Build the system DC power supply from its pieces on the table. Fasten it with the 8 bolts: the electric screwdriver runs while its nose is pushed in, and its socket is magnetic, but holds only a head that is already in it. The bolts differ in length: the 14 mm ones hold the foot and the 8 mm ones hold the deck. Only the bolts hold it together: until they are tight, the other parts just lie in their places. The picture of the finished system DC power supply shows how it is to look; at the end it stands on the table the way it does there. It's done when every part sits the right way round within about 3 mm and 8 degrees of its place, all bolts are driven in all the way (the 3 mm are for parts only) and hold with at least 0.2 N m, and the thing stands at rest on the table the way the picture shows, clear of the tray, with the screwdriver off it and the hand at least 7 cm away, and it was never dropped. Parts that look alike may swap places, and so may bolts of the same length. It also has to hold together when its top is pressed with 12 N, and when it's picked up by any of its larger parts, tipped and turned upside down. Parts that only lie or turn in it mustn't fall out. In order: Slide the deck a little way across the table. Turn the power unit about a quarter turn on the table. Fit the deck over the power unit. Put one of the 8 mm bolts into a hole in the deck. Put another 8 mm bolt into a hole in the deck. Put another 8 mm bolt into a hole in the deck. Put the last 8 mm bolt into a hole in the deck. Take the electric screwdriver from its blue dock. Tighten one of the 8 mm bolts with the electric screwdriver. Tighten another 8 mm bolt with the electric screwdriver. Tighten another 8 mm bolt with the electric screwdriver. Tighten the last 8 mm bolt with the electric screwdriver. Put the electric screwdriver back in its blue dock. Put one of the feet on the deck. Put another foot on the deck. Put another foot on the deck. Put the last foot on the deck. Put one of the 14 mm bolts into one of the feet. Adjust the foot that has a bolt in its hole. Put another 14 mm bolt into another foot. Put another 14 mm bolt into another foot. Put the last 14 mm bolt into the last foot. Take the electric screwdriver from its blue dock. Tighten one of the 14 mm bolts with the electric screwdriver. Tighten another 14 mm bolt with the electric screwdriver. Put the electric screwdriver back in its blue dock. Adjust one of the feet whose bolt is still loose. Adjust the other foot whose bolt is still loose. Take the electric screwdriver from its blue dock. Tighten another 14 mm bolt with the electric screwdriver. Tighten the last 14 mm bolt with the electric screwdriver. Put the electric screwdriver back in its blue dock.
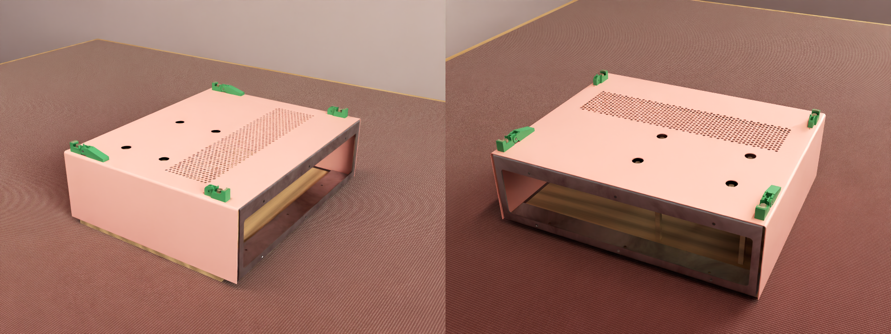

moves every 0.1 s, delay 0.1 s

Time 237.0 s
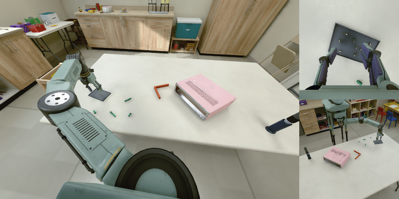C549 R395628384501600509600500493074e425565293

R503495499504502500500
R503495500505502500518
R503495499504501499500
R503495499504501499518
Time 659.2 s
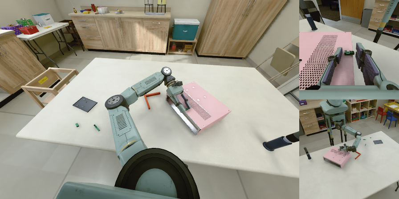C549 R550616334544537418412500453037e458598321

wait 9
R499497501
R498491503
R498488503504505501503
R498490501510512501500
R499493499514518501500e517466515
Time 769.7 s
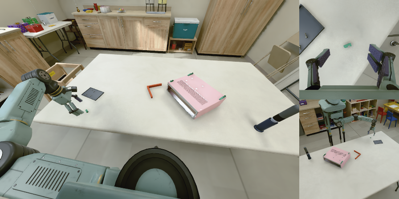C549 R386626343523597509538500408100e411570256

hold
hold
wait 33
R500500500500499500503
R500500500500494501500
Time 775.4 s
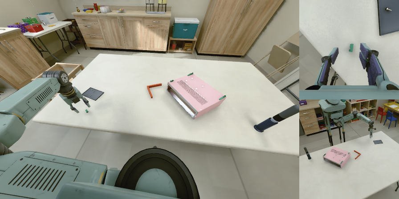C549 R387630344493600506553498585054e413556254

R501502501499470498500
R501502501499470498500
R501502500499470498496
R500502500500469498500
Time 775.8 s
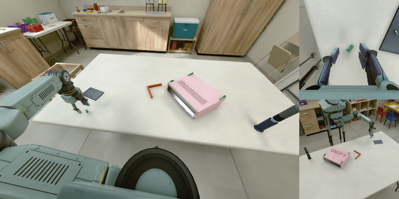C549 R387630344495600501508499600050e413555257

R501502501500470498500
R501502501500470498500
R501502501501469498496
R500501501501470498500
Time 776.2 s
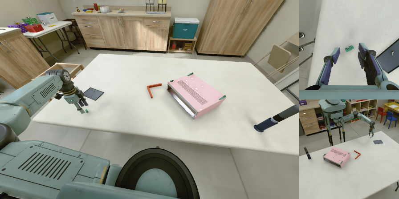C549 R388631345497600500462499592046e414554259

R500501501500471498500
R500501500500477498500
R500501500500484499500
R501501500500491499500
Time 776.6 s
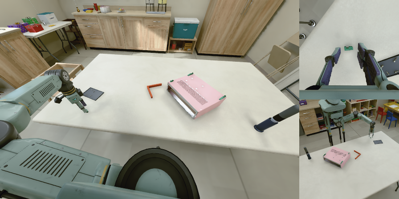C549 R388632345500600500432500573046e414554260

R501500500500497500503
R500500500
R500500500500501500497
hold
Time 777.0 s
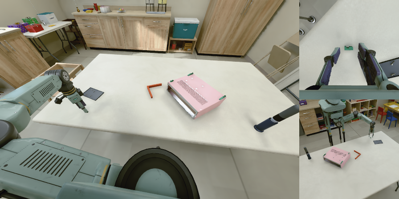C549 R388632345500600500430500572047e414553260

hold
hold
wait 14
R500502500500500500494
R500506500
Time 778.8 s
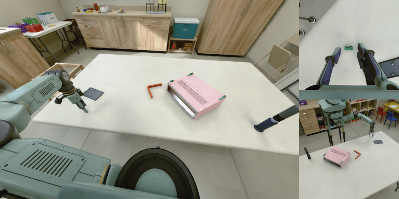C549 R388632345500600500430500572045e414554260

R500509499500500500492
R501510499
R501510500
R500509500
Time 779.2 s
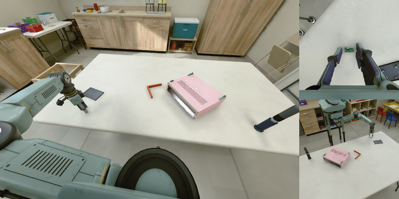C549 R388636345500600500430500572037e414556261

R500506500
hold
R500501500
R500500500500500500485
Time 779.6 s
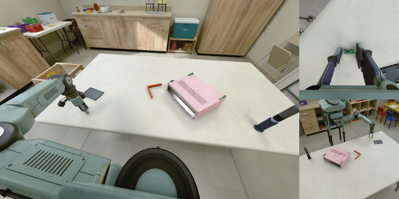C549 R388638345500600500430500572037e413556261

hold
hold
hold
hold
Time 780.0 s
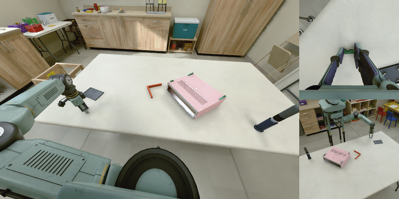C549 R388638345500600500430500572027e413556261

hold
R500500500500500500493
R500500500500500500504
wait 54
R500497500
R501491501
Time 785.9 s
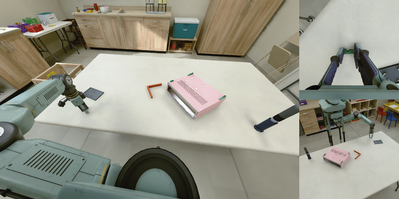C549 R388638345500600500430500572027e414556261

R507488506501502499500
R518488515501505498500
R528489523501507498500
R534490527502509498500
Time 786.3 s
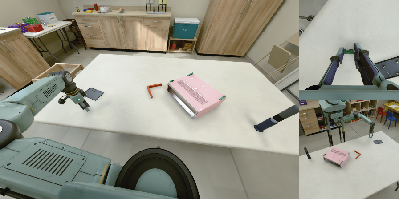C549 R394633349502600501434501575027e415554264

R538490529503510497500
R538490529502510497500
R540490528502510497500
R541490526503510496500
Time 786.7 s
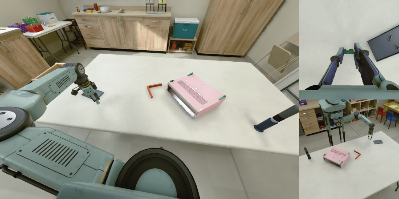C549 R410629362506600503446500584027e417553272

R543489526503511496500
R543489525503511496500
R542489523503510497500
R542488518503510497500
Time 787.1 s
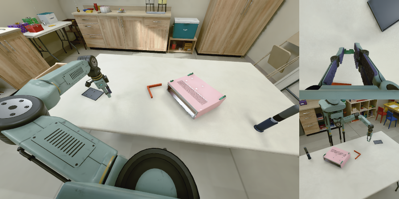C549 R429624373512599506461499592027e421553281

R543487516503511496500
R545486517503511496500
R545486517503511496500
R544485515503511495500
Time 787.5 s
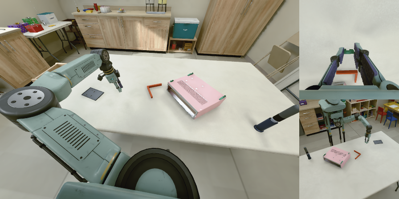C549 R449618381519598508476497597027e425552288

R544484514504512495500
R546483513504512495500
R548482510504512495500
R547482508505513495500
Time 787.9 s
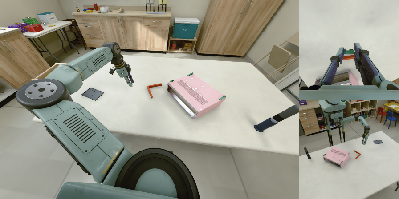C549 R469611387527596509494492600027e429552295

R548481506505513494500
R547483503505513494500
R548482501505513494500
R547481500505514493500
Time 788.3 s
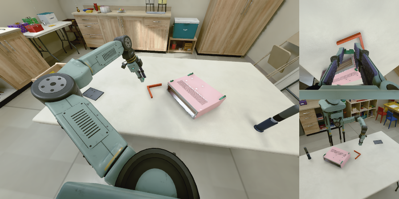C549 R490603389536593510513485598027e434552301

R546479499506514492500e508508512
R545479497507514492500
R544478494507515492500
R544477494508515491500
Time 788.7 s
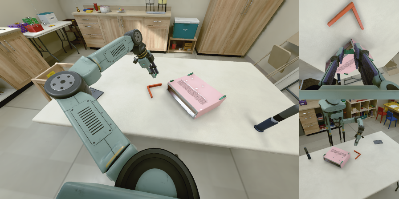C549 R510593388548587509532473591027e437554306

R543476493509515490500
R542475492510516490500
R542474489511517489500
R541474488512517488500
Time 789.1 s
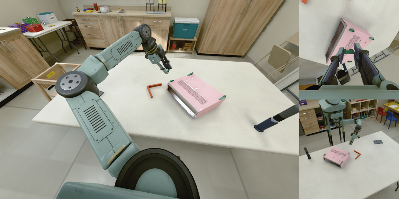C549 R529582385562578507547455576027e441558310

R539474487513516488500
R539472485514517487500
R536471484516517486500
R534471483519517485500
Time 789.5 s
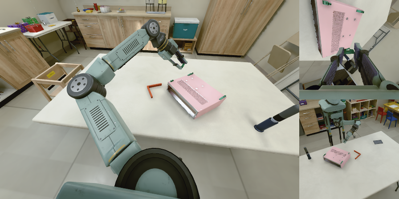C549 R547570379577564504553432550027e443564314

R533472481521516485500
R531473481522514485500
R530476482524512486500
R528480483526511487500
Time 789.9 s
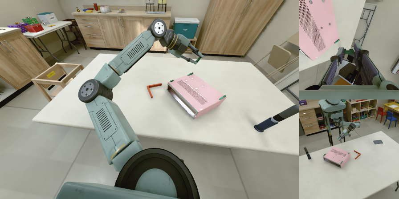C549 R561558371590544503544411512027e446574317

R527486484527509489500
R526495486528506492500e507523504
R527507487530503496500
R526519489530501500500
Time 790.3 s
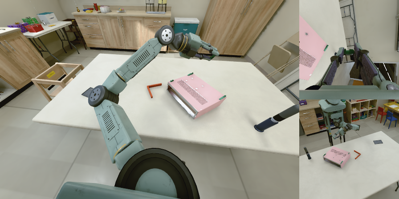C549 R573553364595529507530410468027e449582319

R525530489529500504500
R524538489527499507500
R520543489525498509500e498498499
R515545490523498510500
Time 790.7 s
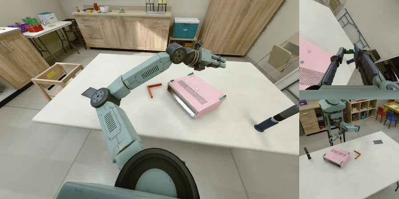C549 R584567359593530520536434434027e449583318

R512548490521498511500
R510547488519499511500
R508547485519499511500
R505545483519500511500
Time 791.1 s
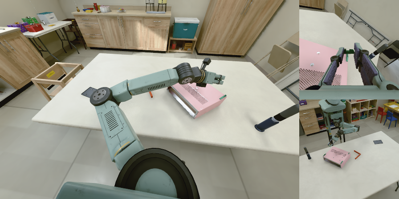C549 R590587354587536533546465418027e450586319

R502540481518500509500
R500534480516501508500
R500525483512501506500
R501517488508501504500
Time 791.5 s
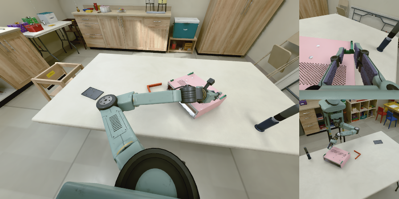C549 R591604345583538542548494412027e451597317

R501510493505501503500
hold
R500502499
R500501500
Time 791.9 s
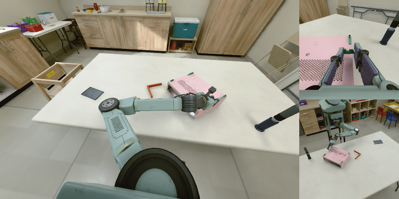C549 R591607343582538544547501412027e452599317

hold
hold
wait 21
R500502500
R501507500
